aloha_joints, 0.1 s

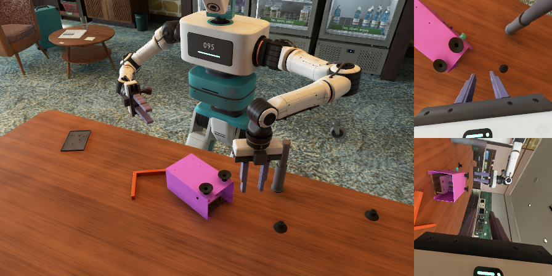R joints 10 54 -29 122 -54 24 -163, 442 -62 241, 42 91 0, 0 0 100, 36. L joints 105 62 -107 92 -83 86 -111, 481 377 160, 1 -1 -100, -64 77 -1, 42. Torso joints 337. Base. Camera 1130 641 837, -68 -45 -59, -55 83 0
[1.825, 1.086, -1.859, 1.613, -1.453, 1.494, -1.938, 0.33, 0.177, 0.939, -0.498, 2.133, -0.944, 0.411, -2.837, 0.28, 0.337, 0.000, 0.000, 0.000]

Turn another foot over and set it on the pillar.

[1.799, 1.192, -1.866, 1.606, -1.487, 1.482, -2.045, 0.33, 0.180, 0.941, -0.499, 2.133, -0.945, 0.409, -2.834, 0.28, 0.337, 0.000, 0.000, 0.000]
